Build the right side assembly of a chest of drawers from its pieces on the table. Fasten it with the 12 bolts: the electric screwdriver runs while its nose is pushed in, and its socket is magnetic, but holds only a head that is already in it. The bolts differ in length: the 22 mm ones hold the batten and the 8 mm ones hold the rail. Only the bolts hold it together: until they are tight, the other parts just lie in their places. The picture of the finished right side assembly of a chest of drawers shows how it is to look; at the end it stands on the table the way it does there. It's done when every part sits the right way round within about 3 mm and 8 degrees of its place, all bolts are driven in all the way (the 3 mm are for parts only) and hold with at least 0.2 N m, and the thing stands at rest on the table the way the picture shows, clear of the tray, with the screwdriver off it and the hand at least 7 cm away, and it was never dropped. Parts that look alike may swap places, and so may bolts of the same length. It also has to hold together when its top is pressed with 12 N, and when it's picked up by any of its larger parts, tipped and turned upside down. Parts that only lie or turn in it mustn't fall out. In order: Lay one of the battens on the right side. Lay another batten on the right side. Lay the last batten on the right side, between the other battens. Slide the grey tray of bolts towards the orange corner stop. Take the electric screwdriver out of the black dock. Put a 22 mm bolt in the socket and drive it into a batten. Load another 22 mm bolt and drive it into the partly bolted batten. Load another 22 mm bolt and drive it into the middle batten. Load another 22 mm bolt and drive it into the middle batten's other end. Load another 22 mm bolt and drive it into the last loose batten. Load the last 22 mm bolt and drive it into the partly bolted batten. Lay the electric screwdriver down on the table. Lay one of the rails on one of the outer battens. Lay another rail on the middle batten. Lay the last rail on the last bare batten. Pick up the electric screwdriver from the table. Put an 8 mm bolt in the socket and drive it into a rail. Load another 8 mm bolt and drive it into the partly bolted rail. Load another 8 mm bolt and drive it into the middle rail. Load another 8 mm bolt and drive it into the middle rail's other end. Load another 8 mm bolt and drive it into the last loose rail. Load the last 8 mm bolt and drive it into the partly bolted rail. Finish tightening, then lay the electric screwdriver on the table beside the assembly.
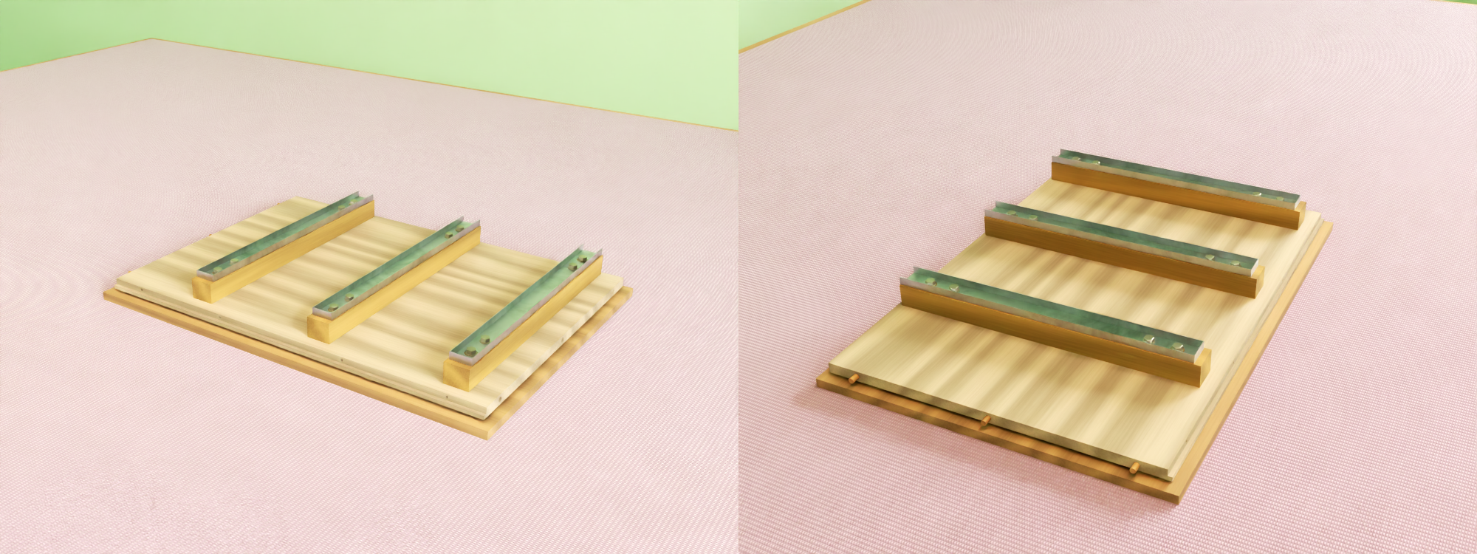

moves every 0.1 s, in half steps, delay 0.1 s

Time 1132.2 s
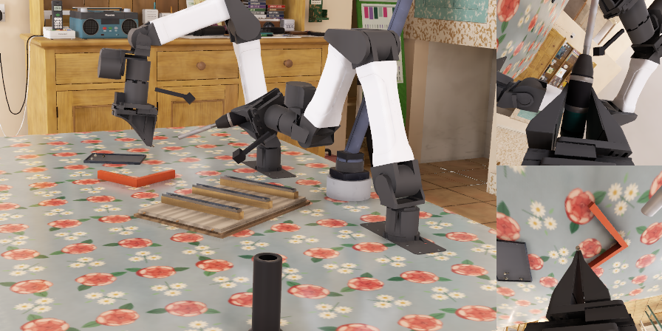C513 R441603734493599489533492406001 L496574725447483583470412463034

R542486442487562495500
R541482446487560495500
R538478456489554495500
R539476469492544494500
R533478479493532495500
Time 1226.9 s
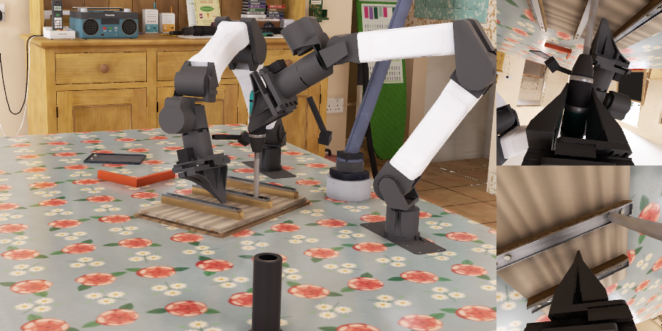C513 R488615657524594477574467442000 L503572661423547544450500413034

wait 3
L491488501499500506500
R496504498 L496500498497500501500
L502512496494500498500
R494506499 L506522492492500492500
R494508499501500503500 L508528491491500492500
R491510501500500504500 L509528489
R490514502502498505500 L511526489491500492500
R488514503503498508500
R488514503
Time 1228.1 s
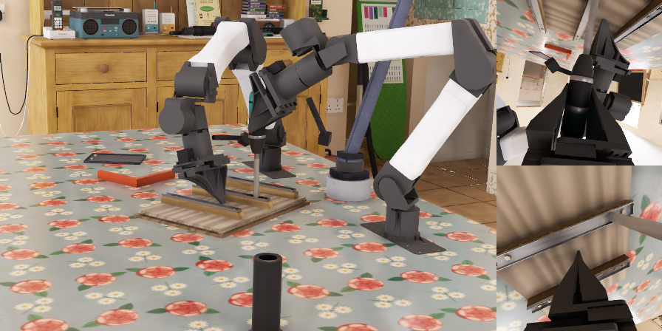C513 R487616657524594477574467441000 L503573661424548544450500413034

L511524489
hold
hold
L510524491
L509524493
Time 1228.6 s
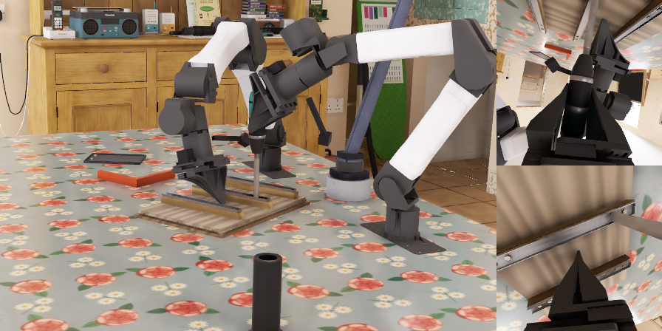C513 R487616657523595478574468441000 L503573662424548544450500413034

hold
hold
hold
hold
L508522491
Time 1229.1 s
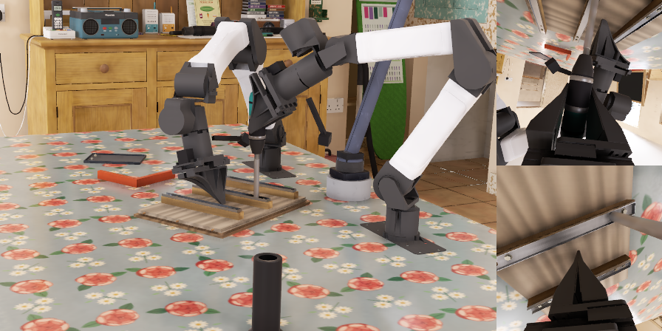C513 R487616657523595478574468441000 L503573662424548544450500413034

L507522490
hold
hold
hold
hold
